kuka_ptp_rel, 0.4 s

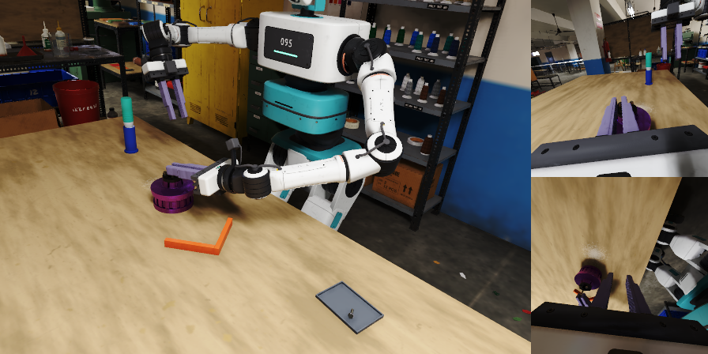R joints 77 62 -72 112 -75 78 139, 419 -180 941, 0 45 -89, -100 1 0, 30. L joints 45 40 -63 80 -34 38 -94, 559 32 879, 29 -94 -16, -95 -30 1, 11. Torso joints 332. Base. Camera 1010 854 1337, -61 -64 -46, -74 67 6

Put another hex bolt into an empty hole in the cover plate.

L: PTP_REL {A1 -0.32, A2 -0.45, A3 0.18, A4 -0.71, A5 0.01, A6 0.29, A7 -0.54}
L: GRIP(5.6)
